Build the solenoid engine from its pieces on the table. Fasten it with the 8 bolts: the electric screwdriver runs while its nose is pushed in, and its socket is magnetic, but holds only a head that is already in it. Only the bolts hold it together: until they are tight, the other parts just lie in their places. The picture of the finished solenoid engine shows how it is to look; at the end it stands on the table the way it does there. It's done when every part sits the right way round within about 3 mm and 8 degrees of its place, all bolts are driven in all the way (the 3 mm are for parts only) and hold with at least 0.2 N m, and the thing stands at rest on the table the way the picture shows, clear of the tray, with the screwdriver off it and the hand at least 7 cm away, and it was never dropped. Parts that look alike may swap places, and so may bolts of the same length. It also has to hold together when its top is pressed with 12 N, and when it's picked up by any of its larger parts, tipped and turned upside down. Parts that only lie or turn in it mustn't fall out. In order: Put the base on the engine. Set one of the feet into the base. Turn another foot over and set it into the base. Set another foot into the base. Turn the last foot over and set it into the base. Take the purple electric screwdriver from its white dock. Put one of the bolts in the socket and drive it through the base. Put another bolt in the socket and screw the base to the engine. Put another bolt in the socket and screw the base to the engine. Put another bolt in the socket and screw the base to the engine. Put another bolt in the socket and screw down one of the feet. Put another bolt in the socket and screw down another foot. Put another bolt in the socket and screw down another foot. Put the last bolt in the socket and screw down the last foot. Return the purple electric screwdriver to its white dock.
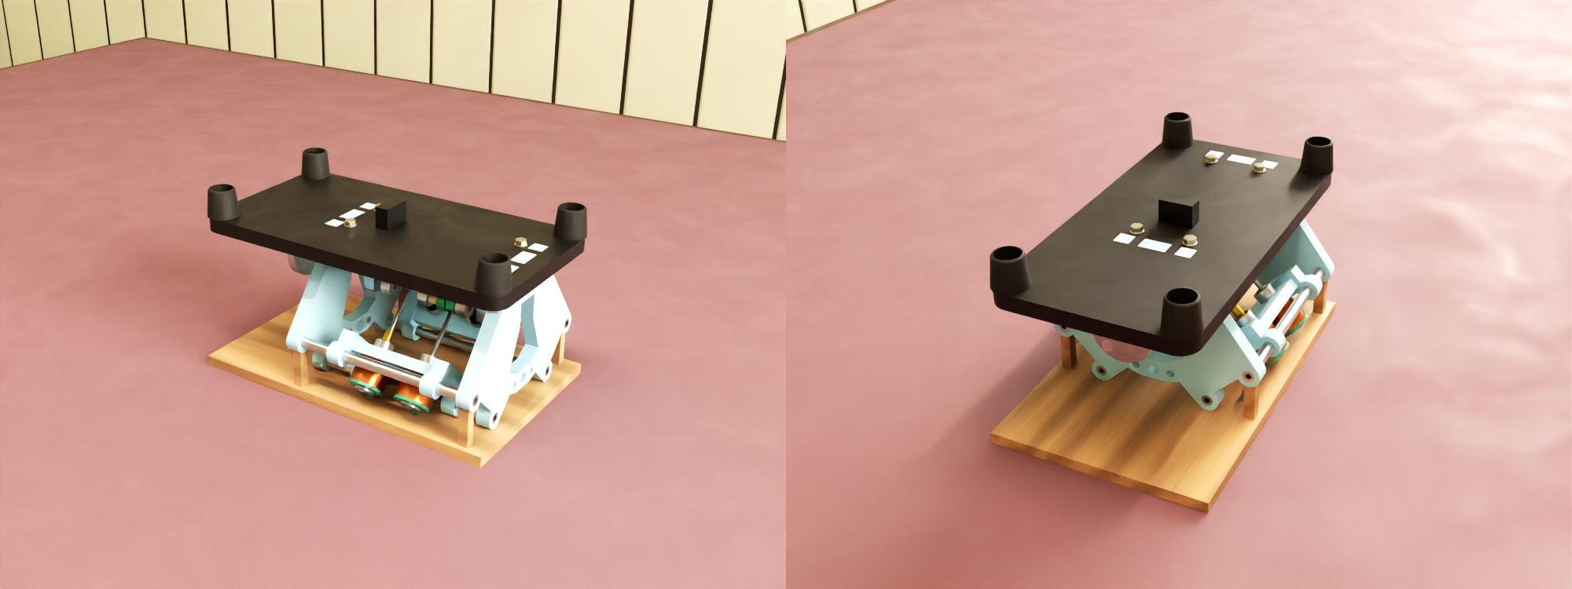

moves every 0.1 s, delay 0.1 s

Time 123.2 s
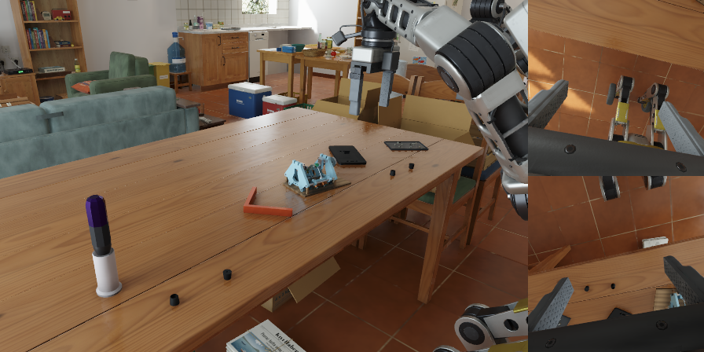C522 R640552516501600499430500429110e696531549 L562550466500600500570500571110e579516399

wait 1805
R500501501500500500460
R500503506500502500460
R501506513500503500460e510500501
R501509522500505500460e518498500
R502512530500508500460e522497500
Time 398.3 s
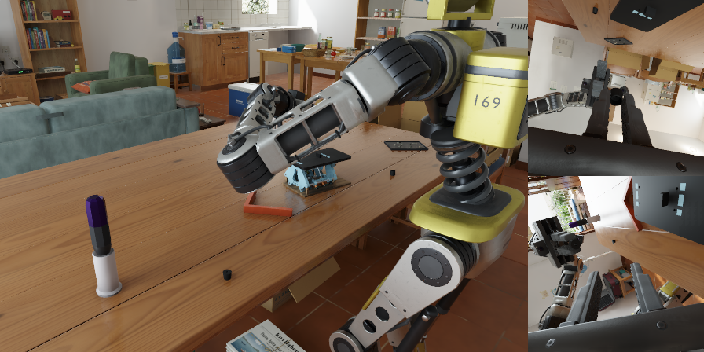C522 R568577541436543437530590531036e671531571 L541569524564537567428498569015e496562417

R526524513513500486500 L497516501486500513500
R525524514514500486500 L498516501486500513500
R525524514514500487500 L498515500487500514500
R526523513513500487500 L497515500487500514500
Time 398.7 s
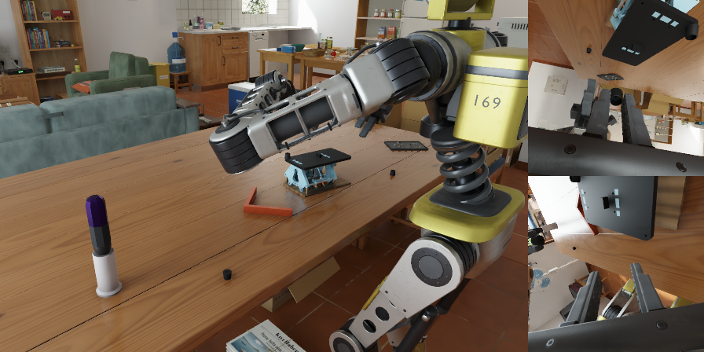C522 R579587546447567448547575547036e676528569 L540576524554562557428498570015e493556424

R526523513513500487500 L497515500487500513500
R526523514514500487500 L497515500487499513500
R527523514514500487500 L497514499487499514500
R527522514513500486500 L496514499486500514500
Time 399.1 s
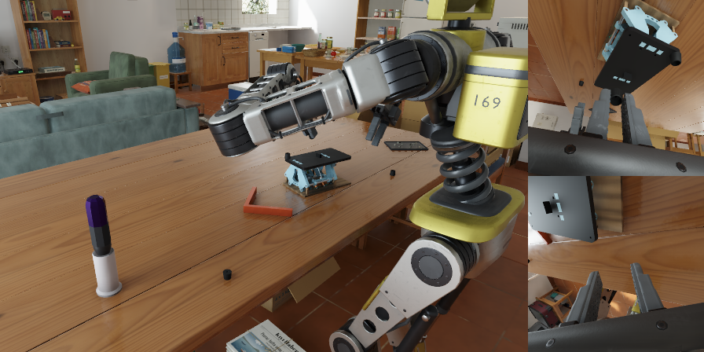C522 R591597552462585463560553560036e679527567 L538583524539581543428497570015e491552434

R527522514513499486500 L496514499486500513500
R526522514513499487500 L496514499487500513500
R526522514513500487500 L497513499487500514500
R525521513513500487500 L497512499487500514500
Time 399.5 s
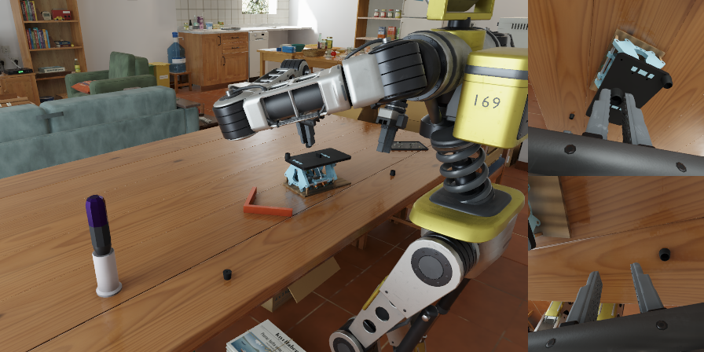C522 R602607558480596481568527568036e680528566 L536589524521594526429497570015e493548446

R522521511511500489500e494500504 L497513499488500512500
R517520509509500492500 L497514499490500511500
R511519506506500495500 L498516499492500508500
R506517503503500497500 L498516500495500505500
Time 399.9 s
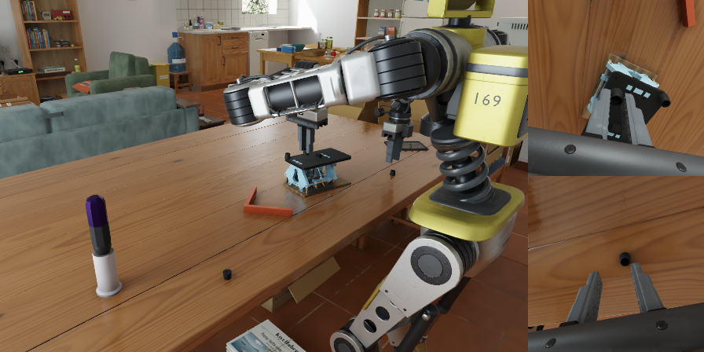C522 R612616563496600497571504571036e678529568 L535594523502600508429496571015e496545458

R502512501 L499514500
R500508500 L500511499
L500507499500500500500
L500503500
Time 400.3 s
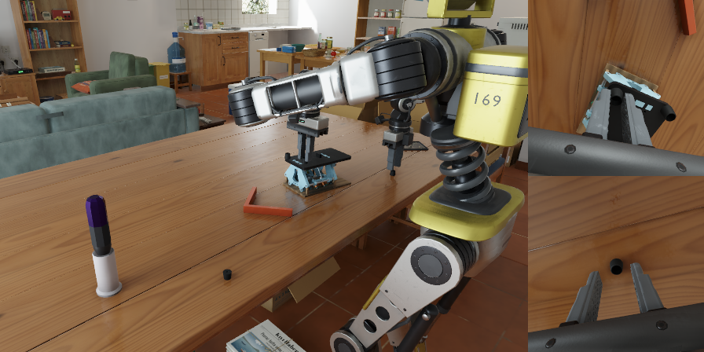C522 R613622564499600500571501571036e675530569 L535601523498600503429496571015e498547460

hold
hold
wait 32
R500501500 L500501500
R500505500
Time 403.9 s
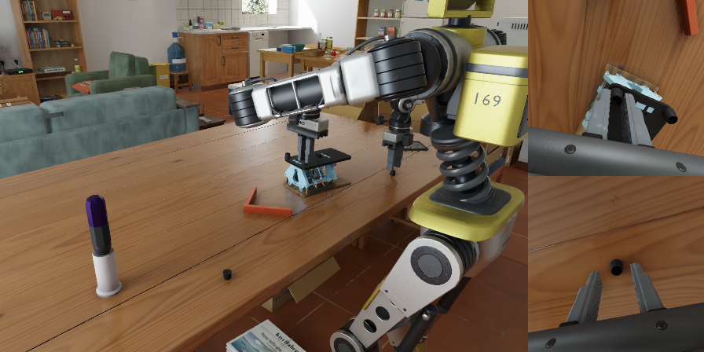C522 R613622564499600500571501571036e675530569 L535601523498600503429496571015e498547460

R500508501 L500502499
R500509501 L500503499499500501500
R500508500500500500475 L500503499
hold
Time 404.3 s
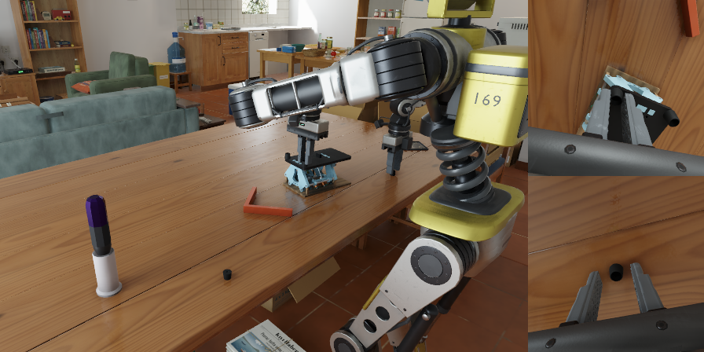C522 R613625564499600500571501571032e674531569 L535602523497600502429496571015e498547460

R500501500 L500501500500500500515
L500501500
hold
hold
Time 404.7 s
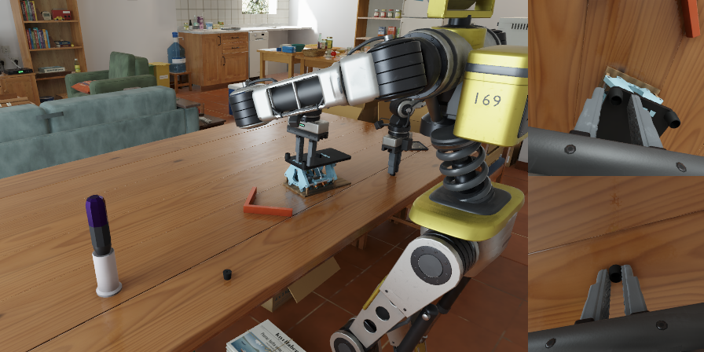C522 R614626564499600500571500571015e674532570 L535603523497600502429496571030e499548460

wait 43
R500498500 L500497500
R500494500 L500494500
R496487500 L498490496
R491481500 L496487490500500500506
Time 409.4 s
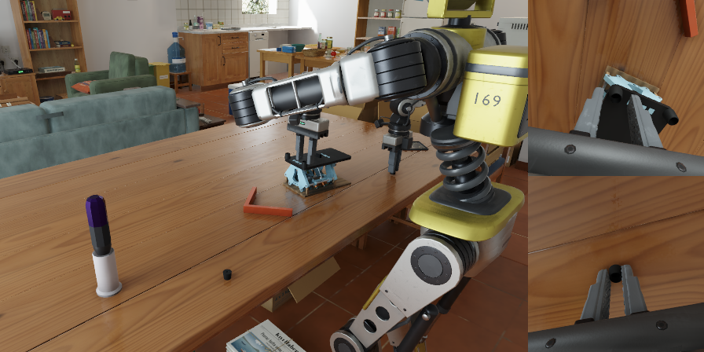C522 R613624564499600500571501571015e674531569 L535601522497600502429496571030e498547460

R480478500 L491490481
R469477500 L486496471
R461478499 L481502462
R457479499 L479506456
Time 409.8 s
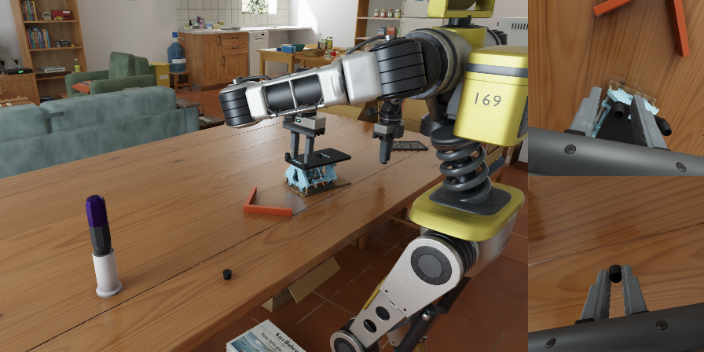C522 R603614564499600500571501571015e670530572 L530598512497600503429496571036e494545453

R454479500e457496514 L478509453499500499500
R453479500 L478510452
R453479500501500500500 L478509453
R454480499 L479509453
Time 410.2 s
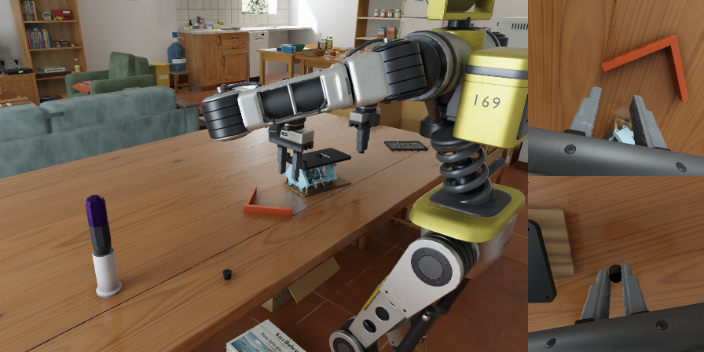C522 R583605564500600500571500571015e653529577 L520601492497600502429496571036e488545430

R457482500 L479510453
R460485500 L477510453
R468492500 L477509453
R478501500 L478509452499500499500
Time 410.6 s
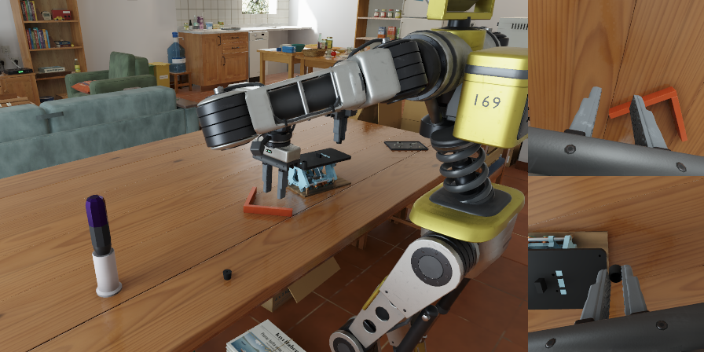C522 R565598564500600500571500571015e635527579 L510605471497600502430496571036e490541405

R488507500 L479509453
R495510500 L478509454
R499509500 L477509453
R501505500 L477509453
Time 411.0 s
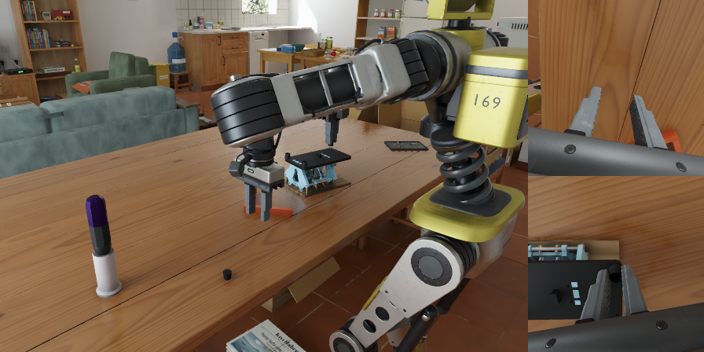C522 R560601564500600500571500571015e628529578 L501609451498600501430498571036e498532384

L477509453
L477510453
L480511459
L484513467
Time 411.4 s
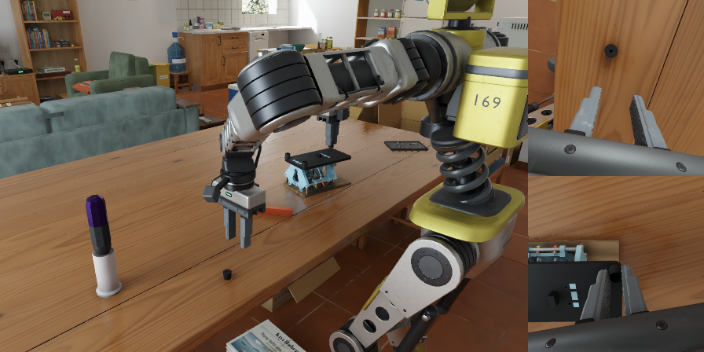C522 R560602564499600501571500571015e629529578 L491614430498600501430498571036e509523372

L489514477499500499500
L494515487
L498513495
L499508499
